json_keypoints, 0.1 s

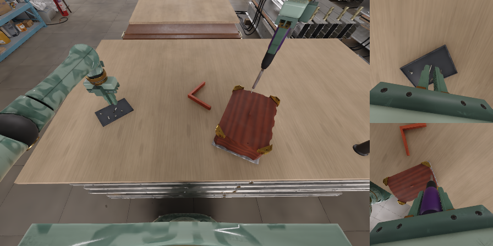R 618 -280 288, -1 -1 -100, 82 -57 0, 34. L 606 324 46, 0 0 -100, -3 -100 0, 12. Base. Head 0 56. Camera 169 0 526, 56 0 -83, 0 -100 0
{"right": {"points": [618.8, -278.8, 408.2, 595.2, -264.5, 288.3, 639.9, -295.4, 288.1]}, "left": {"points": [606.8, 324.2, 166.4, 605.7, 307.8, 46.5, 606.7, 339.8, 46.4]}, "base": [0.0, 0.0, 0.000], "head": [0.001, 0.978]}

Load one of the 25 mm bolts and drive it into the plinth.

{"right": {"points": [616.7, -275.8, 407.5, 597.9, -264.3, 287.5, 634.5, -289.6, 287.6]}, "left": {"points": [606.9, 324.0, 166.5, 605.8, 307.6, 46.5, 606.8, 339.6, 46.4]}, "base": [0.0, 0.1, 0.000], "head": [0.003, 0.976]}
